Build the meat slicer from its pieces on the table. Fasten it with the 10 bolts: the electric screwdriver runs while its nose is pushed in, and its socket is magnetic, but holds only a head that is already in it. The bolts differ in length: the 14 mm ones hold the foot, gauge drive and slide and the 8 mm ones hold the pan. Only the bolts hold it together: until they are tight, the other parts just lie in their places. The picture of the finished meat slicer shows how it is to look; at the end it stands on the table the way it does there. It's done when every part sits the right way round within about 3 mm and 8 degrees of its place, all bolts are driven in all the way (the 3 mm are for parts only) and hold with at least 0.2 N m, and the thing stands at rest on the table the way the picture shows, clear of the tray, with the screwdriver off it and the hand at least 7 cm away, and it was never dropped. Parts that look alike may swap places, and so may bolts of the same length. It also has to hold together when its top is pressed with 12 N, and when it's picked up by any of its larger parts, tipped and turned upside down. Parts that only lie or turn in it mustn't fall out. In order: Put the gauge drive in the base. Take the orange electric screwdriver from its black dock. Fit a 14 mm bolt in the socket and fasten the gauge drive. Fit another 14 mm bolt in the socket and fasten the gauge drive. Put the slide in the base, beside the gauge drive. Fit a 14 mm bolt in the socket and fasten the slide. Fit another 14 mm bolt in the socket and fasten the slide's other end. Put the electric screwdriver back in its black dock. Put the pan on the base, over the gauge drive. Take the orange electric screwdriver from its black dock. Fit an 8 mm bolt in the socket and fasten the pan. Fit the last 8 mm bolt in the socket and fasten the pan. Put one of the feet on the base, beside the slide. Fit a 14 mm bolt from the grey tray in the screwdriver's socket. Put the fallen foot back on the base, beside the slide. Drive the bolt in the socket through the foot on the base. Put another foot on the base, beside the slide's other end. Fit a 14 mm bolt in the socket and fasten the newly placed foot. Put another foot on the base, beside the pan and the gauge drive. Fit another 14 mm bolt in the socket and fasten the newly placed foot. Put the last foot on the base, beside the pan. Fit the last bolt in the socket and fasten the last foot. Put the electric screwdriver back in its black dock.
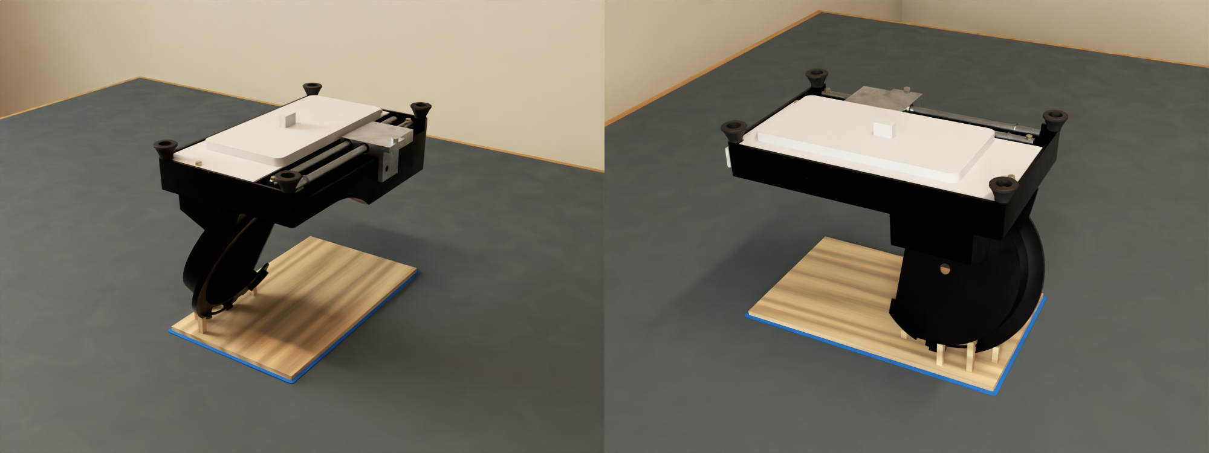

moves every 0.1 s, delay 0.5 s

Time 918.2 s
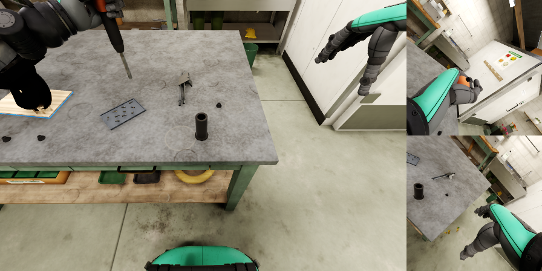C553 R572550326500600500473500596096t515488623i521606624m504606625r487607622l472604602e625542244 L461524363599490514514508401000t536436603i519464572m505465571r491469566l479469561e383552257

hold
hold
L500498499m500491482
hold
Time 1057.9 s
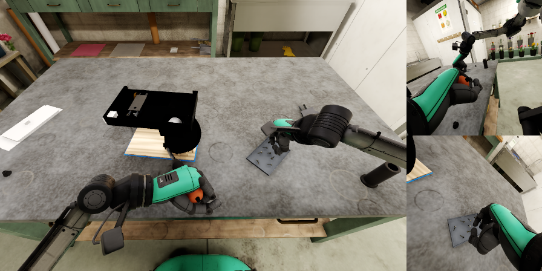C551 R556610325500600496503504600000t517537606i519556607m506544574r490540566l479539559e621556247 L506599277559579482425544450000t537435602i520464571m505465570r491469565l478469561e410596212

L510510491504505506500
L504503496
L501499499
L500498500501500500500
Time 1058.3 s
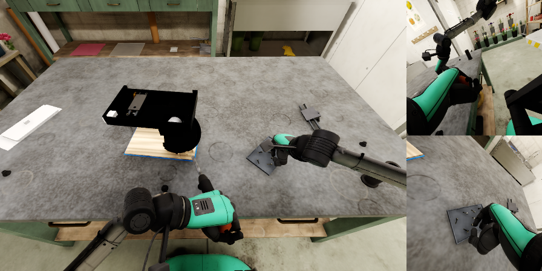C551 R561624324499600496509504600000t517537606i519556607m506544574r490540566l479539559e621559244 L517613266538591484410532470000t537435602i520464571m505465570r491469565l478469560e415599216

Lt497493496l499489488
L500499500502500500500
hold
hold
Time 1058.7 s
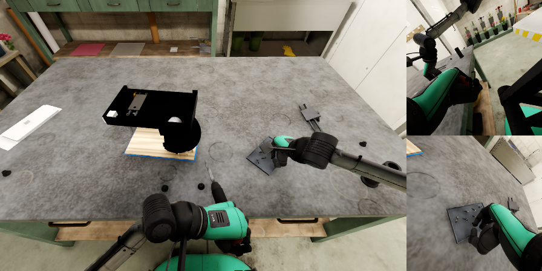C551 R561625324499600496509504599000t517537606i519556607m506544574r490540566l479539559e621559243 L521617263531594485406527477000t537435602i520464571m505465570r491469565l478469560e419601219

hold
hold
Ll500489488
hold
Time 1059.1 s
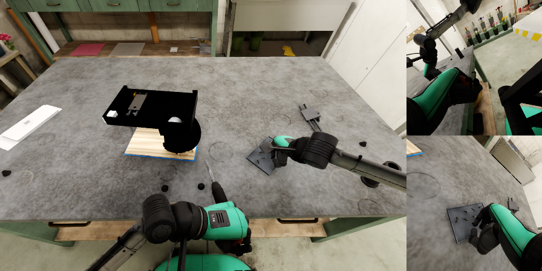C551 R561625324499600496509504599000t517537606i519556607m506544574r490540566l479539559e621559243 L521617263531594486407527477000t537435602i520464571m505465570r491469565l478469560e418601218

Li501492484
hold
hold
hold
hold
hold
Li502492484
hold
hold
hold
Ll499490488
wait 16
Lt497494496
Ll500489488
hold
hold
hold
hold
hold
hold
hold
hold
hold
Ll499490488
hold
Lr501489489
hold
hold
hold
Li503492484
hold
hold
hold
hold
hold
Li502492484r500490489
hold
hold
hold
Lt498494497
hold
hold
hold
Ll500489488
hold
hold
Lr500489489
hold
Li501492485
Lt497493496
hold
hold
Ll499490488
hold
hold
hold
hold
Li502492484
hold
hold
hold
hold
hold
hold
L501499500
R504500507500503500500 L513499501e515505501
R509500517500506500500 L527500501
R516501528500509500500 L535501501501500501500t497493495
R520501536500511500500 L534502502
R518500533500510500500 L522500502
R513499524500508499500
R507499512 L500499499
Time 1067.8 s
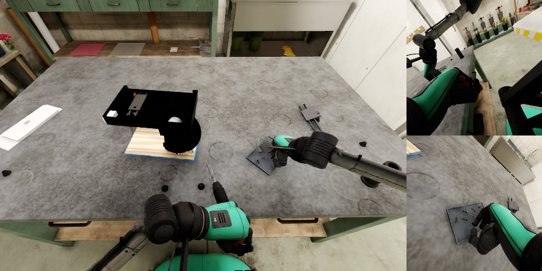C551 R562625325499600496511504599000t517537606i519556607m506544574r490540566l479539559e621560244 L523617263531594486407528477000t537435602i520464571m505465570r491469565l478469560e421602219

R502499504 L499499499t497494497
hold
Ll500489488
hold
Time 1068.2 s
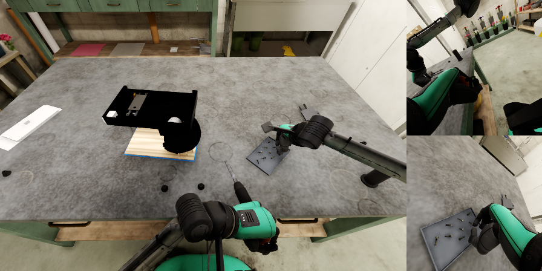C551 R569626338498600496525505597000t517537606i519556607m506544574r490540566l479539559e616564249 L536618264530594486406527477000t536434601i520464571m505465570r491469565l478469560e432605222

hold
hold
hold
hold
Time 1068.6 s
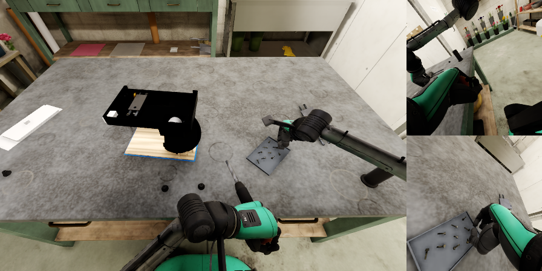C551 R571625342499600496528504596000t517537606i519556607m506544574r490540566l479539559e615565251 L536618264531594486406527477000t536435602i520464571m505465570r491469565l478469560e433605222

hold
hold
hold
hold
Ll499490488
hold
Lm501491484
Lt498494497
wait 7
R499501500
R499506500 Lt497493496m500491484
R499511500
R498515500
R498515501e497504502
R499511501501501500500
R500506501 Lt497493495
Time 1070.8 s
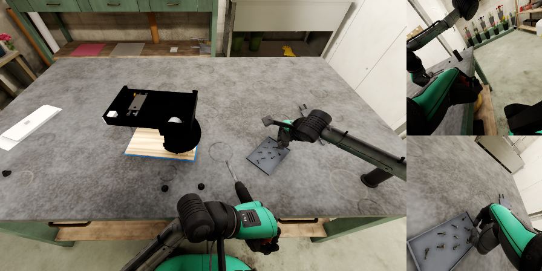C551 R571626342499600496528504596000t517537606i519556607m506544574r490540566l479539559e615565251 L536618264531594486406527477000t537435602i520464571m506465570r491469565l478469560e433605222

hold
Li503492484
Ri499501501
Ll500489488
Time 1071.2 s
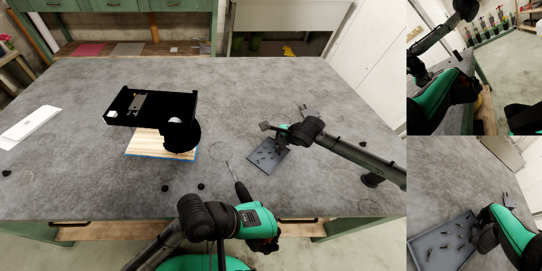C551 R570631342499600496528504596000t517537606i519556607m506544574r490540566l479539559e614567252 L536618264531594486406527477000t537435602i520464571m506465570r491469565l478469560e433605222

hold
Ri500501501
Li502492484
Lt498494497
